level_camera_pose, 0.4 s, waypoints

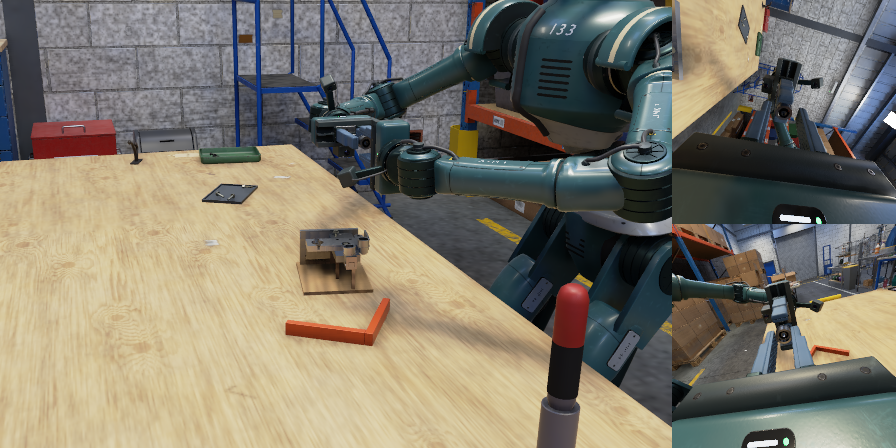R 48 267 1276, 32 0 -95, -95 0 -32, 21. L 55 266 1253, -33 0 95, 0 -100 0, 36. Base. Camera 1267, 0 31 95, 100 -1 0
R512567569532500405405500468021 L514566563467500595500400500036 B500500500

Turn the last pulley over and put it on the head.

R511567572533504406405501467000 L515567560467500595500400500036
